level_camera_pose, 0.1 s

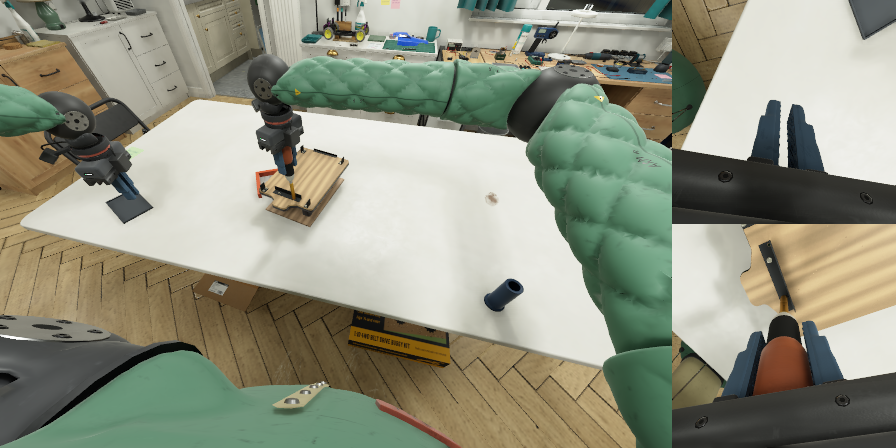R -128 393 539, 1 100 3, 55 -3 83, 34. L -545 442 483, -1 100 0, -9 0 100, 9. Camera 604, 0 76 65, 100 0 0
R468598385501600503555497583034 L364611371499600500491500600009

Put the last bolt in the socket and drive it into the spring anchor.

R468598385501600502555498584000
